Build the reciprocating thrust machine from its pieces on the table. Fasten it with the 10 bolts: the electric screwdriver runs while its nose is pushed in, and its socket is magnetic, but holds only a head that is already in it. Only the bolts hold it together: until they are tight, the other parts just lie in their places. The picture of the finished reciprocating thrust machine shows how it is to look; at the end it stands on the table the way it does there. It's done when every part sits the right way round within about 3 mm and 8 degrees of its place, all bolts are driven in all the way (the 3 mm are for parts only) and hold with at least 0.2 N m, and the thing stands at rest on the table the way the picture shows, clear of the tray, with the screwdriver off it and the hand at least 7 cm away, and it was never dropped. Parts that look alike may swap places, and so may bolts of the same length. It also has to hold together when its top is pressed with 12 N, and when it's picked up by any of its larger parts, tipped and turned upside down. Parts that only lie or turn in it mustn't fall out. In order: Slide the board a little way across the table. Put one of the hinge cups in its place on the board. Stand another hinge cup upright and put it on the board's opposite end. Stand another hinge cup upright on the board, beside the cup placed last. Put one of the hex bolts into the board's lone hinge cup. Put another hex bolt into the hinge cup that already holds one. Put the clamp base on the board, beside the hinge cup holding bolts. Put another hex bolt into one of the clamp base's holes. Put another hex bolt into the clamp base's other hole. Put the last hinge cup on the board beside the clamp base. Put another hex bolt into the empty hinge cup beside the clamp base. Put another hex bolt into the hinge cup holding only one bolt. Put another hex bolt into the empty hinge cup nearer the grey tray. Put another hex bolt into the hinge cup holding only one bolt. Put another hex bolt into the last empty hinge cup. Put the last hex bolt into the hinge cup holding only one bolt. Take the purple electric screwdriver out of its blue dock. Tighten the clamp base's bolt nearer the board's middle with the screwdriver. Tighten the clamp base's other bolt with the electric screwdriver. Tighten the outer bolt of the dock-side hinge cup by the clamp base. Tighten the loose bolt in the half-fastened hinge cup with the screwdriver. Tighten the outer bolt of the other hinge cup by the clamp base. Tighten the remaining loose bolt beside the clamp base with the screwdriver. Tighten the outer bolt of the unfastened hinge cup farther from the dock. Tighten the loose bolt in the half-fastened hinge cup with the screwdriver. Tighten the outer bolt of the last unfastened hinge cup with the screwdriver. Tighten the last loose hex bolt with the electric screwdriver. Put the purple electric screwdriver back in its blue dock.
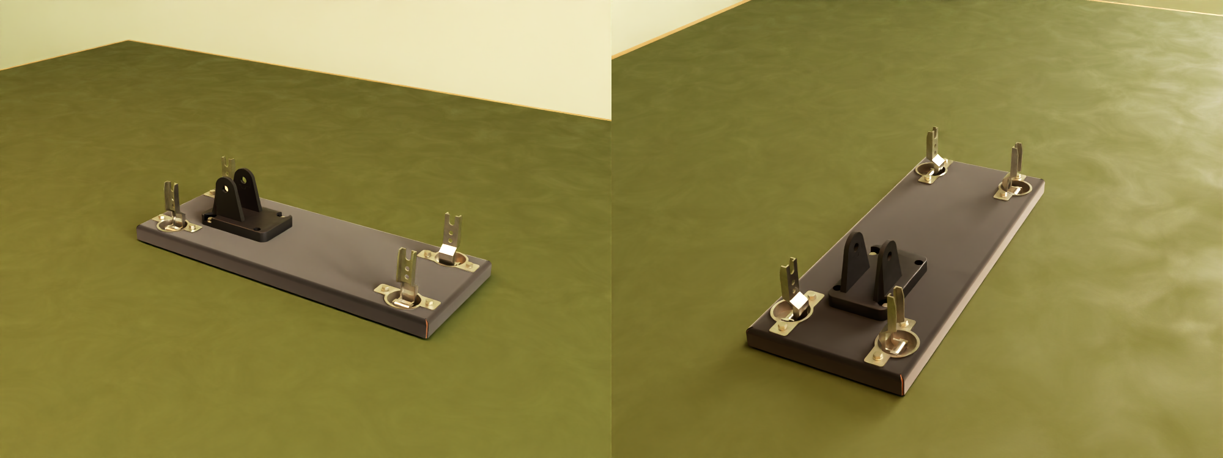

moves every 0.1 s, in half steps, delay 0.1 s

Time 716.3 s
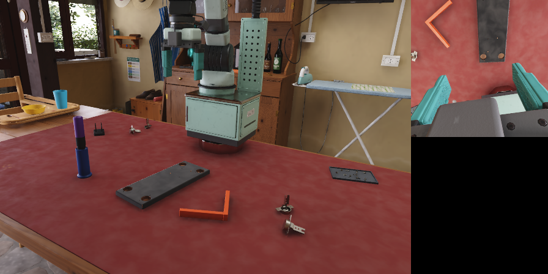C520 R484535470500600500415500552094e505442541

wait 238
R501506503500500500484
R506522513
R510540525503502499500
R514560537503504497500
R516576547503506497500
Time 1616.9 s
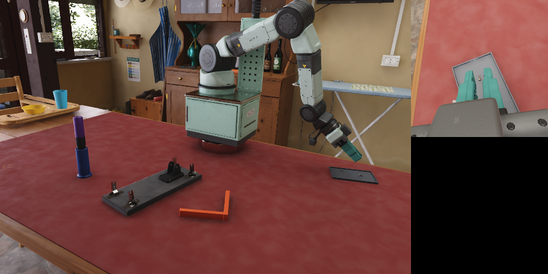C520 R638607496567565464454499411014e570493507

R509524499
R505518498501500498500
R503512499
R501506498
R501504498
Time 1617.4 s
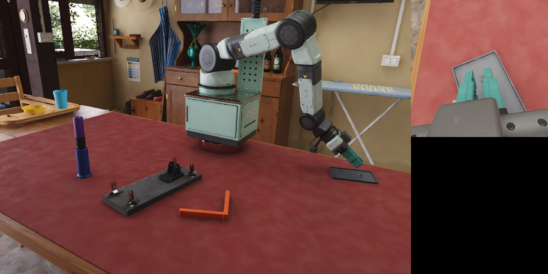C520 R641612496569562464453501412014e572501505

hold
hold
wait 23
R503504499
R507516498500498500500
R510528495
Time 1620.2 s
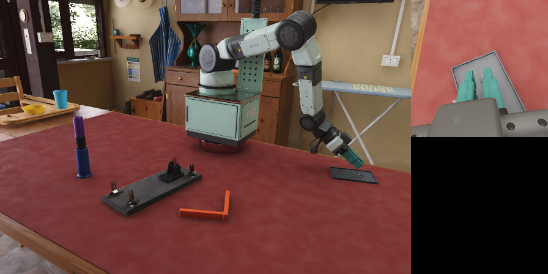C520 R641613496569562464453501412014e572501505

R508528495
R508522497
R505516498
R503512499
R503508499
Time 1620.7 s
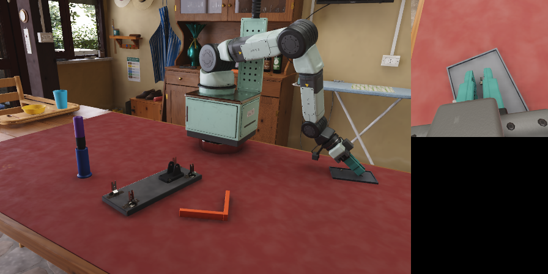C520 R643619495570562464454500411014e573507504

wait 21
R500500500500500500486
hold
hold
hold
hold
hold
hold
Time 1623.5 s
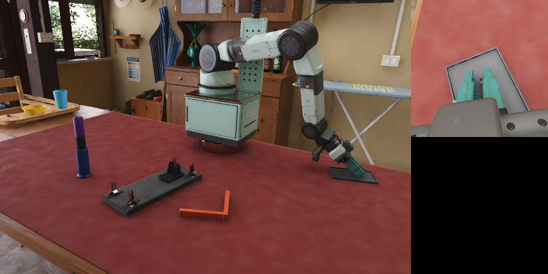C520 R643620495570562464454500411006e574508504

hold
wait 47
R495484502
R487466506
R471454504502502501500
R453450499506506502500
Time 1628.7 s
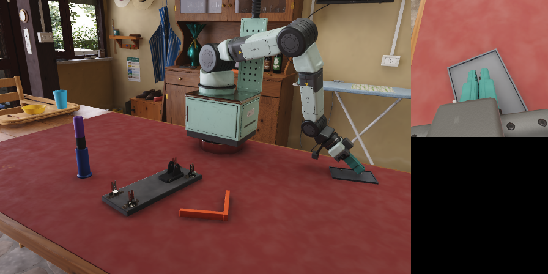C520 R642617496570562464454500411006e573505504

R430466488509514505500
R410486478512520507500
R399496472514524508500
R396496471514524508500
R392498469512526509500
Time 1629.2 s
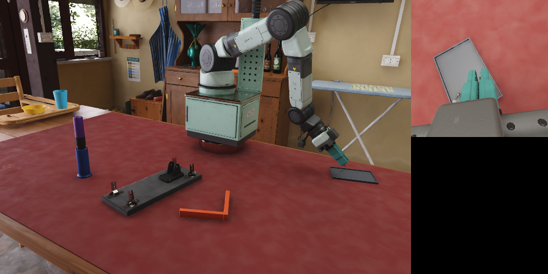C520 R622609492562568461442506419006e562493501

R394498470512526509500
R395498473512526509500
R393498472512526509500
R391496471512528509500
R391496471512528509500
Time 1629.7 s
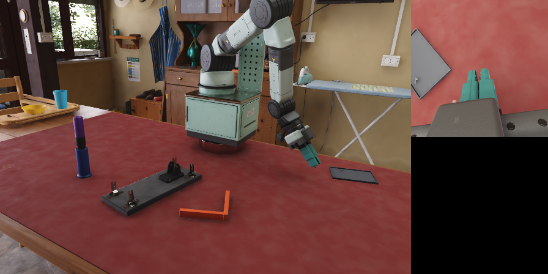C520 R593608484546577456424509436006e547485497

R391496471512528509500
R392496474512528509500
R392496476512528507500
R390496475512528507500
R394496475512528507500
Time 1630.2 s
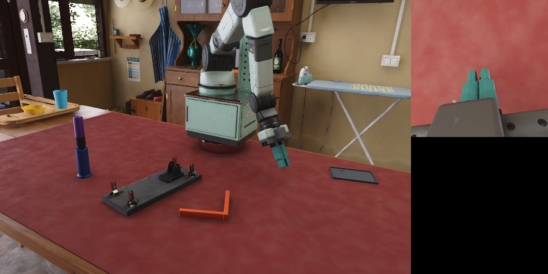C520 R564607477529585455410509458006e531478496

R395496473512528509500
R392498474512528507500
R394496475513528505500
R394496475513528505500
R394496475513528505500
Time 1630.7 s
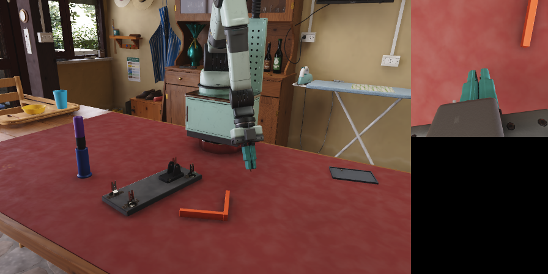C520 R536606471513591460402507484006e515472498

R394496475514528503500
R392496474512528502500
R396496475513528501500
R396496475515528501500
R396496475515528499500
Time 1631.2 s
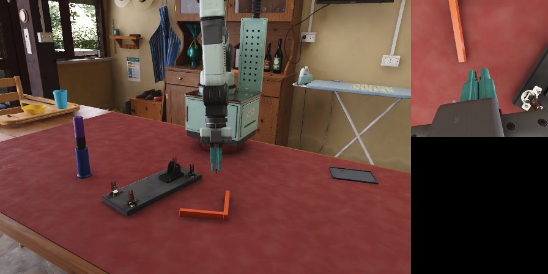C520 R507605464502595470401505511006e502470501

R396496475513528499500
R398496476511526498500
R396494475512528496500
R397494478512528496500
R399494479512528496500
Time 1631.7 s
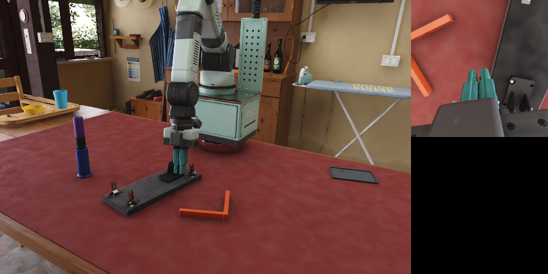C520 R480604457498598482407504536006e492472502

R397494478513528494500
R396494475513528494500
R398496476513528494500
R400496477513528494500
R403496478510526495500
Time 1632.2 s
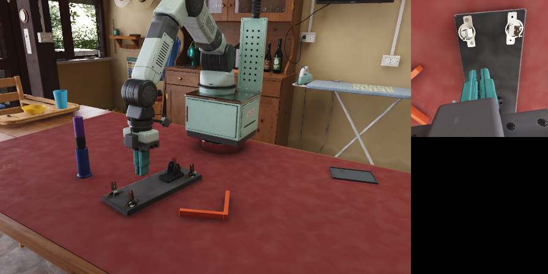C520 R450602451500600496421503561006e480485498

R409498480510524495500
R434508483508520495500
R451518488506516496500
R472534494503508499500
R484546496
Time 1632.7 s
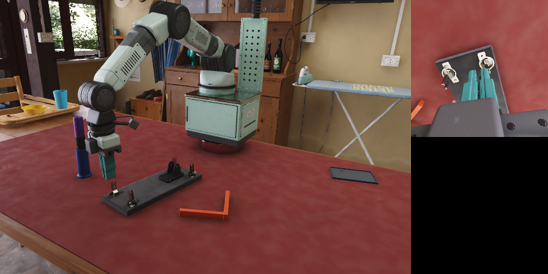C520 R431604446505600504434501575006e471500495

R494544498
R498534499
R500522500
R502516501
R501508498
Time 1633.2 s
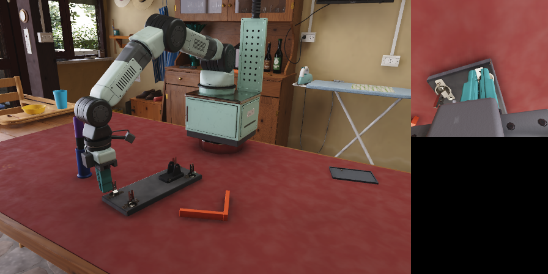C520 R430613446505600504434500575006e470506494

R500504500
R500502500
hold
hold
hold
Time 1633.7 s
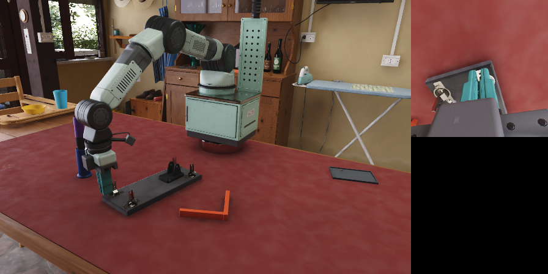C520 R430615446505600504434500575006e469506494

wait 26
R500504500
R499508497
R499508497
R500508500
R501508503
R502508501
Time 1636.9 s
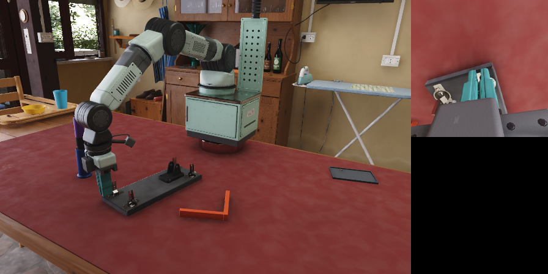C520 R430616446505600504434500575006e469508493

R500504500
R500504500503502499500
R500504500503502497500
R500502500507500494500
R500502500509500488500
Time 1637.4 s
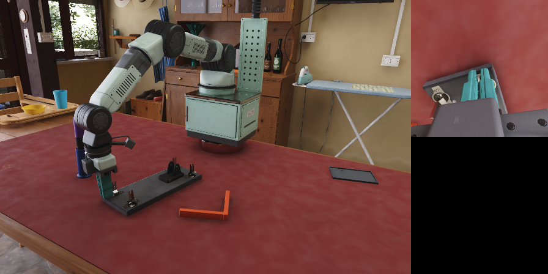C520 R430617446506600505435500576006e469510493

R500504500512500485500
R500504500513500483500
R500504500511500487500
R500504500508500490500
R500504500505500493500
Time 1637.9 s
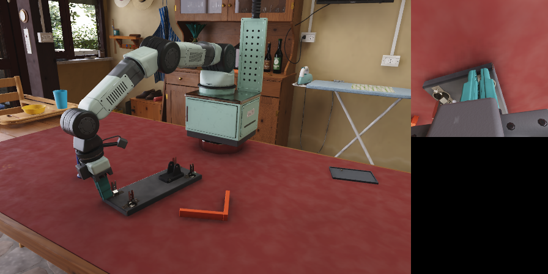C520 R430618446518597515435500576006e465522494

R500506500
R501506498
R501504498
R500504500
hold
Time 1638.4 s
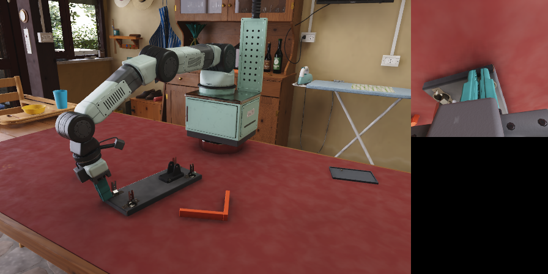C520 R430619446521596517435500576006e464528494

hold
hold
hold
hold
hold
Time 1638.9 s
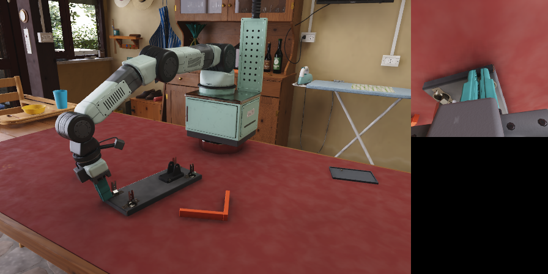C520 R430619446521596517435500576006e464528494

hold
hold
hold
hold
hold
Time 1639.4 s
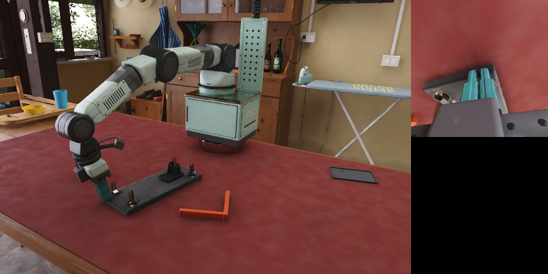C520 R430619446521596517435500576006e464528494

hold
hold
hold
hold
hold
hold
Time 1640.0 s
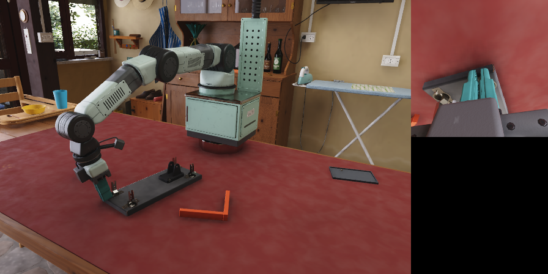C520 R430619446521596517435500576006e464528494

hold
hold
hold
hold
hold
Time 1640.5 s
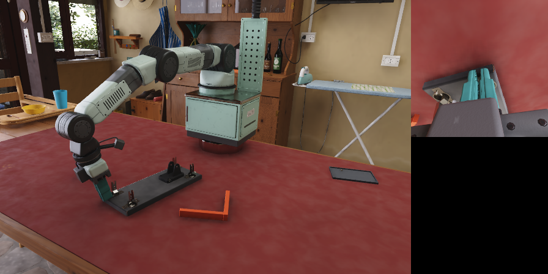C520 R430619446521596517435500576006e464528494

hold
hold
R500504500499500502514
R500504500499500502504
hold
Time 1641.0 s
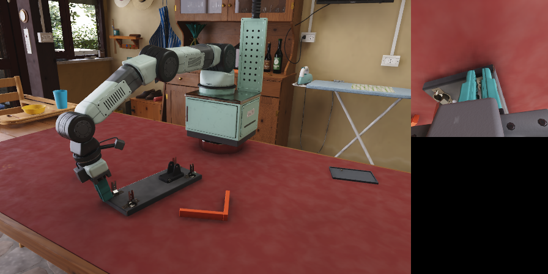C520 R430619446520596517435500576017e464528494

hold
hold
hold
hold
hold
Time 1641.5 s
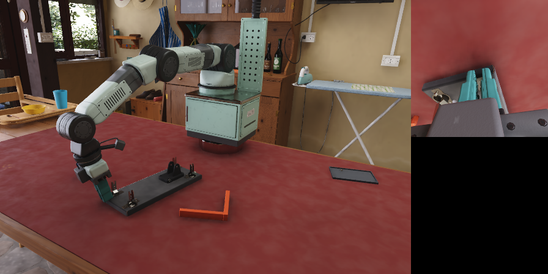C520 R430619446520597517435500576010e464528494

hold
hold
hold
hold
hold
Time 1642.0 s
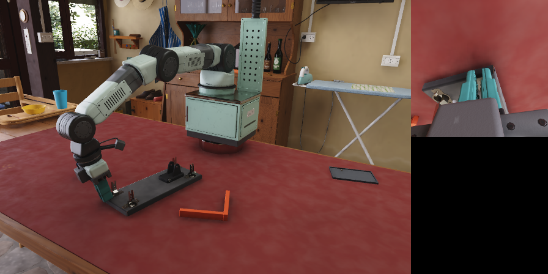C520 R430619446520597517435500576010e464528494

hold
hold
hold
hold
hold
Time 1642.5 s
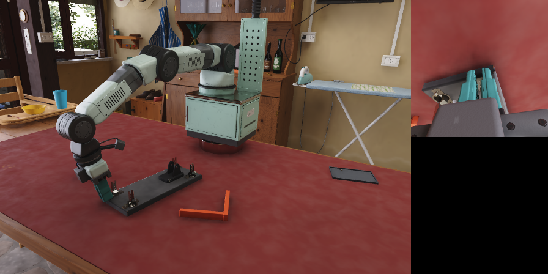C520 R430619446520597517435500576010e464528494

hold
hold
hold
hold
hold
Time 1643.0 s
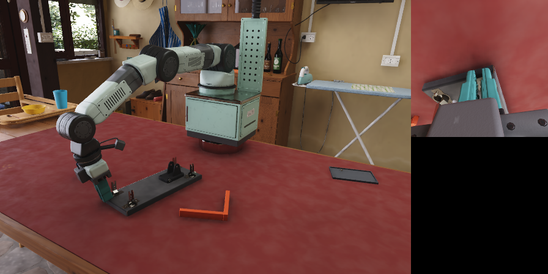C520 R430619446520597517435500576010e464528494

hold
hold
hold
hold
hold
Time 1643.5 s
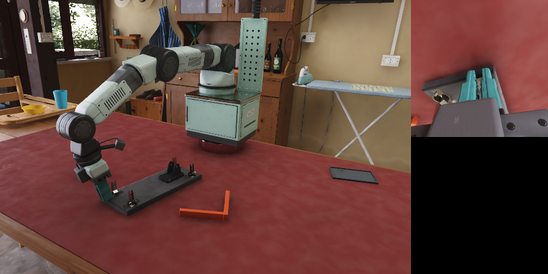C520 R430619446520597517435500576010e464528494

hold
hold
hold
hold
hold
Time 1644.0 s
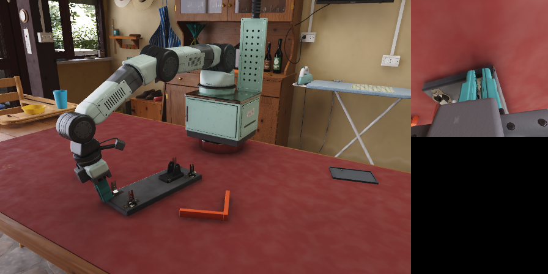C520 R430619446520597517435500576010e464528494

hold
hold
hold
hold
hold
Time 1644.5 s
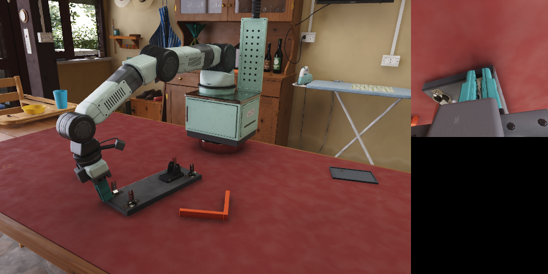C520 R430619446520597517435500576010e464528494

hold
hold
hold
hold
hold
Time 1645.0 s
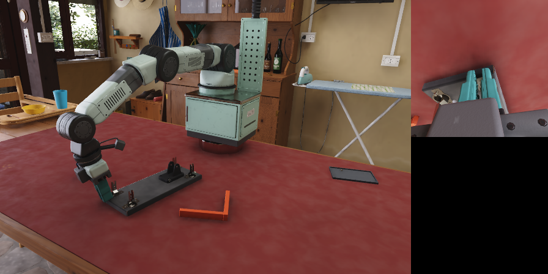C520 R430619446520597517435500576010e464528494

hold
hold
hold
hold
hold
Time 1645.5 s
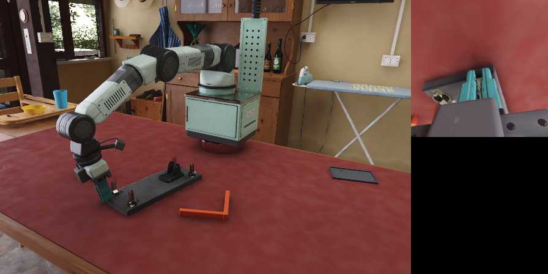C520 R430619446520597517435500576010e464528494

hold
hold
hold
hold
hold
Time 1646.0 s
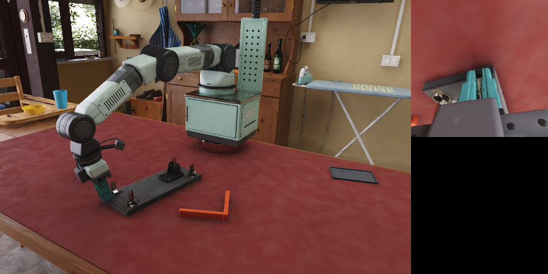C520 R430619446520597517435500576010e464528494

hold
hold
hold
hold
hold
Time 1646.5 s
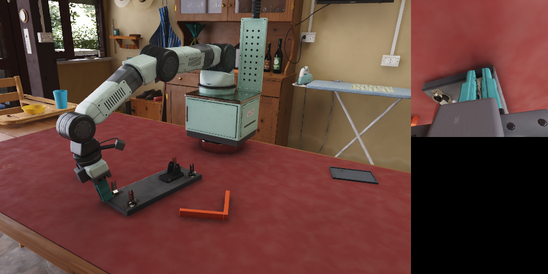C520 R430619446520597517435500576010e464528494

hold
hold
hold
hold
hold
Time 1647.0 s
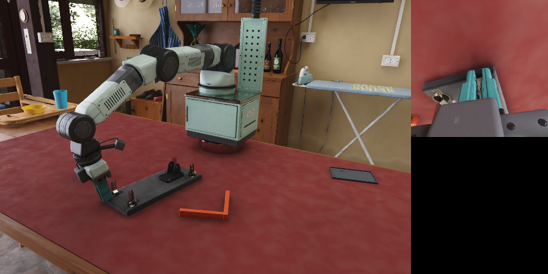C520 R430619446520597517435500576010e464528494

hold
hold
hold
hold
hold
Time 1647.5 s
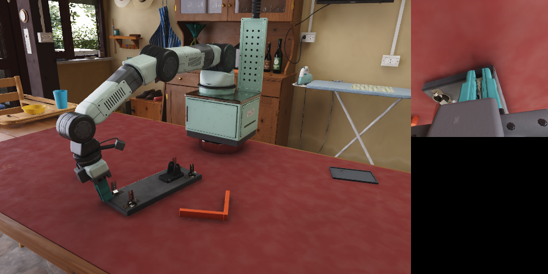C520 R430619446520597517435500576010e464528494

hold
hold
hold
hold
hold
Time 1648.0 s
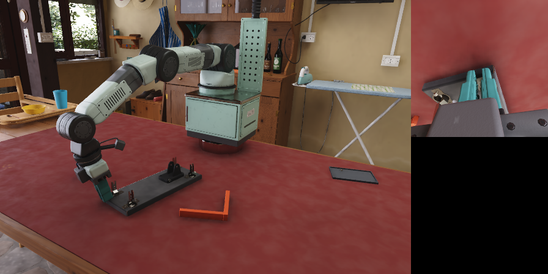C520 R430619446520597517435500576010e464528494

hold
hold
hold
hold
hold
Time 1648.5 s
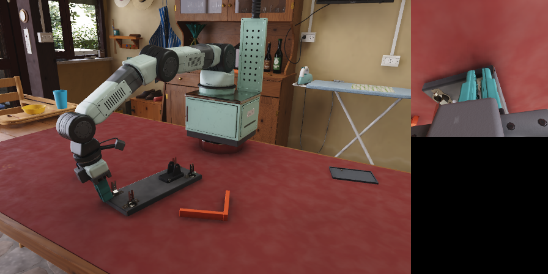C520 R430619446520597517435500576010e464528494

hold
hold
hold
hold
hold
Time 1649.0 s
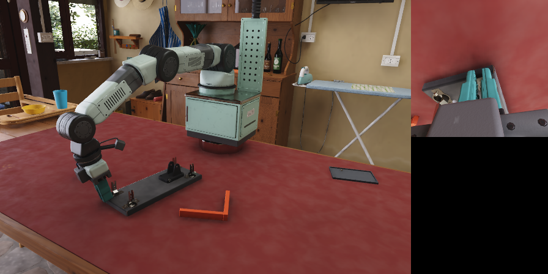C520 R430619446520597517435500576010e464528494

hold
hold
hold
hold
hold
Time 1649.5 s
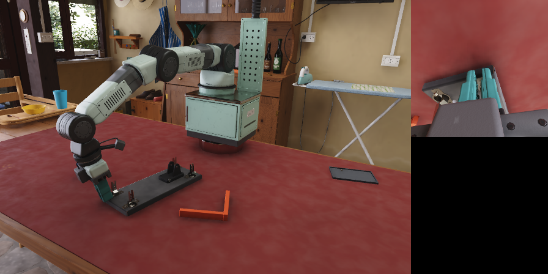C520 R430619446520597517435500576010e464528494

hold
hold
hold
hold
hold
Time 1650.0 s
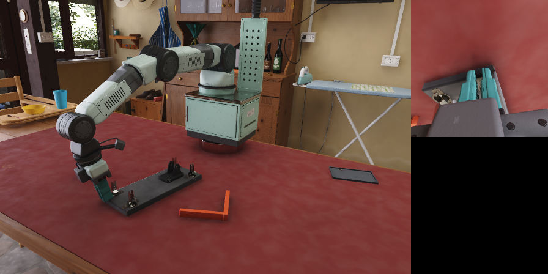C520 R430619446520597517435500576010e464528494

hold
hold
hold
R500488500
R500470500
R501450496
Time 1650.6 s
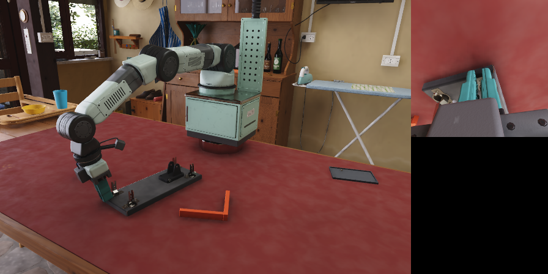C520 R430619446520596517435500576010e464527494

R506436496
R528442489499488497500
R557456479495470492500
R582470469494458489500
R593476465492454486504
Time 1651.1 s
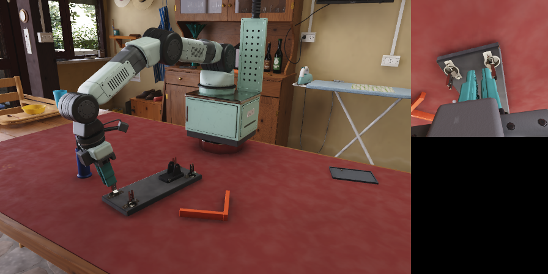C520 R436605443521596517427503569010e468514493

R602480464493452485500
R603484466495452485500
R604484469497454486500
R602486475497456486500
R601488481497456486500
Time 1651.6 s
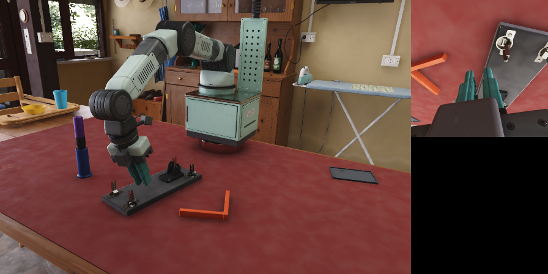C520 R462600434525594522407517532014e479509489

R606490485497454486500
R605490489495452485500
R604490492491448484500
R605492495487446482500
R608494496488446481500
